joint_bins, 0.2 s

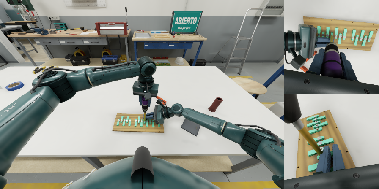R joints 46 35 -73 82 113 -35 109, 486 -20 33, 14 85 -51, 99 -16 0, 7. L joints 84 11 -85 85 84 -94 64, 462 -15 187, 2 0 -100, 17 98 1, 32. Torso joints 389. Base. Head 0 42. Camera 113 0 564, 74 0 -67, 0 -100 0

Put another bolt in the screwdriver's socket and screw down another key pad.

128 128 128 128 128 128 128 20 128 128 128 128 128 128 128 0 128 128 128 128 128 128
